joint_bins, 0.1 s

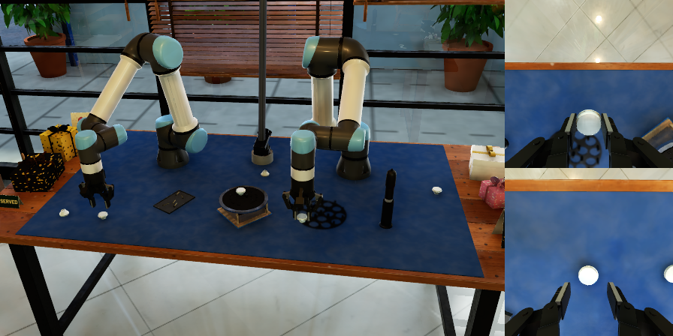R joints -30 13 120 133 90 -30, 543 -545 833, 0 -1 -100, 0 -100 1, 53. L joints 3 17 100 117 90 4, 626 250 910, -1 0 -100, 0 -100 0, 36. Camera 2000 385 1867, -85 -19 -49, -19 98 -4

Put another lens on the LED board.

128 128 128 128 128 128 157 135 127 128 128 128 135 59
